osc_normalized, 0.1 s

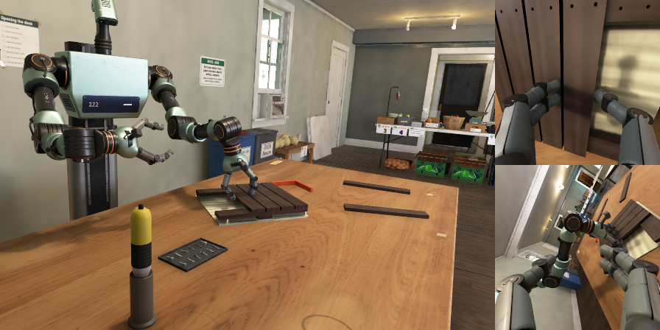R 627 -64 1007, -2 100 -3, 50 -2 -87, 66, tips 0 -42 145, 12 41 146, -12 41 147. L 675 221 811, 12 23 -96, -35 -90 -26, 50, tips 0 34 145, 12 -33 146, -12 -33 146. Base. Camera 1528 -589 1168, -70 68 -21, 69 72 5

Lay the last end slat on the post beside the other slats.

[0.000, 0.000, 0.000, 0.000, 0.000, 0.000, -0.05, 0.000, 0.000, 0.000, 0.000, 0.000, 0.000, 0.000, 0.000, 0.000, 0.000, 0.000, 0.000, 0.000, 0.000, 0.000, 0.21, 0.000, 0.000, 0.000, 0.000, 0.000, 0.000, 0.000, 0.000, 0.000, 0.000, 0.000, 0.000]
